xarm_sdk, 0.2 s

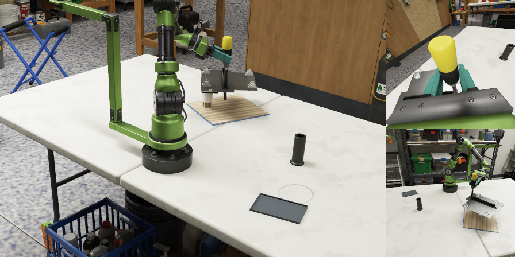R 415 78 1015, 59 -71 -40, -77 -64 1, 37. Camera -1131 -1054 1618, 69 58 -43, 65 -76 3
arm.set_servo_cartesian([414.7, 77.7, 1015.1, 178.7, -66.7, -48.8])
arm.set_gripper_position(337)

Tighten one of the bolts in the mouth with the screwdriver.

arm.set_servo_cartesian([413.9, 78.8, 1010.2, 179.0, -66.0, -48.6])
arm.set_gripper_position(246)
